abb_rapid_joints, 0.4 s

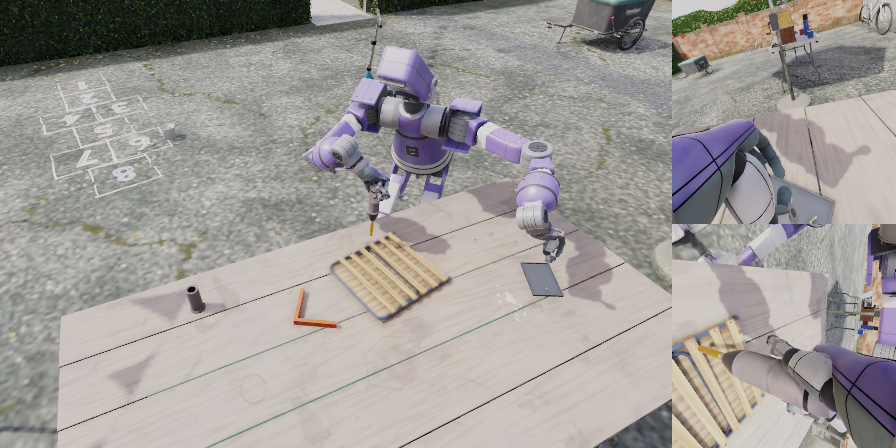R joints 103 19 -44 90 92 -88 -110, 556 50 224, 56 54 -63, -82 48 -32, 0, tips 71 93 79, 21 37 84, 5 38 73, -12 43 47. L joints 133 64 -106 66 -112 113 -20, 469 593 129, 12 29 -95, 92 -38 1, 4, tips 18 -33 106, 18 -61 108, 7 -43 74, -10 -40 66. Torso joints 312. Base. Camera 1595 383 1063, -69 -33 -64, -43 90 -1
T_ROB_R: MoveAbsJ [103.1,19.1,-44.3,90.3,92.3,-87.7,-110.3], vmax, fine, tool0;
T_ROB_R: g_MoveTo 0.0;
T_ROB_R: Set_thumb [70.6,92.9,78.7];
T_ROB_R: Set_index [21.0,36.7,83.6];
T_ROB_R: Set_middle [4.7,38.2,72.7];
T_ROB_R: Set_ring [-12.3,42.6,47.0];
T_ROB_L: MoveAbsJ [132.8,63.9,-106.0,65.8,-112.3,112.9,-19.7], vmax, fine, tool0;
T_ROB_L: g_MoveTo 4.0;
T_ROB_L: Set_thumb [17.5,-33.3,106.3];
T_ROB_L: Set_index [18.2,-61.2,108.1];
T_ROB_L: Set_middle [6.6,-43.5,74.0];
T_ROB_L: Set_ring [-10.0,-39.9,66.0];
Set_torso [312.5];
Set_base [0.0,0.0,0.0];

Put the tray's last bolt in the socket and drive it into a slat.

T_ROB_R: MoveAbsJ [103.4,19.0,-44.3,90.2,92.4,-88.0,-110.1], vmax, fine, tool0;
T_ROB_R: Set_thumb [64.6,95.4,80.7];
T_ROB_R: Set_index [21.0,35.6,78.2];
T_ROB_R: Set_middle [5.4,39.3,65.8];
T_ROB_R: Set_ring [-13.1,45.3,46.4];
T_ROB_L: MoveAbsJ [129.3,63.6,-106.1,65.3,-111.7,109.8,-18.1], vmax, fine, tool0;
T_ROB_L: g_MoveTo 3.8;
T_ROB_L: Set_thumb [17.5,-33.3,106.6];
T_ROB_L: Set_index [18.1,-60.5,108.1];
T_ROB_L: Set_middle [6.5,-43.5,73.6];
T_ROB_L: Set_ring [-10.0,-40.3,65.7];
